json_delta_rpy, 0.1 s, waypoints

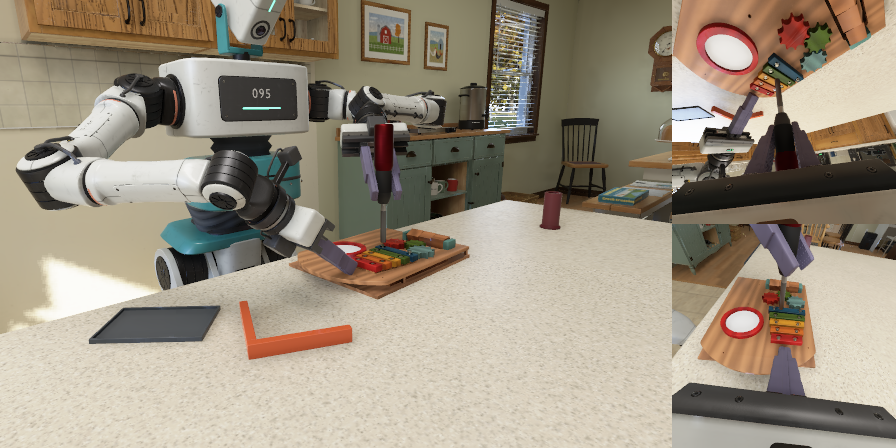R 526 -87 40, 2 77 -64, 100 -2 0, 0. L 523 9 153, 66 -48 -59, 59 81 0, 29. Base. Camera 1026 -543 283, -73 63 -25, 66 75 -2

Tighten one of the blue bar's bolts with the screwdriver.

{"right": {"position": {"x": -0.3, "y": 0.0, "z": -3.0}, "rotation": {"roll": -0.7, "pitch": 0.1, "yaw": 0.0}, "grip": 0.01}, "left": {"position": {"x": 43.1, "y": 16.8, "z": 1.0}, "rotation": {"roll": 0.0, "pitch": -0.2, "yaw": 0.6}, "grip": 0.00}}
